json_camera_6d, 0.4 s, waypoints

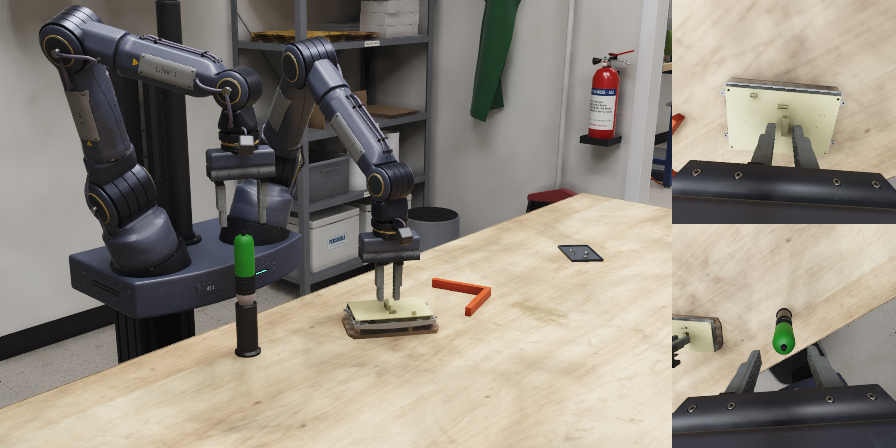R -162 -12 1425, 0 96 29, -95 10 -31, 57. L 101 135 1590, 0 96 29, -99 5 -16, 21. Base. Camera 644, 0 -96 -28
{"right": {"position": [-0.162, -0.012, 1.425], "rotation": [0.321, 0.270, -0.908, -0.947, 0.096, -0.306], "gripper": 0.057}, "left": {"position": [0.101, 0.135, 1.590], "rotation": [0.169, 0.286, -0.943, -0.986, 0.049, -0.162], "gripper": 0.021}, "base": [0.000, 0.000, 0.000]}

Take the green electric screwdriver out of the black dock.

{"right": {"position": [-0.162, 0.046, 1.442], "rotation": [0.319, 0.267, -0.909, -0.948, 0.097, -0.304], "gripper": 0.064}, "left": {"position": [0.101, 0.104, 1.581], "rotation": [0.169, 0.280, -0.945, -0.986, 0.045, -0.163], "gripper": 0.024}, "base": [0.000, 0.000, 0.000]}
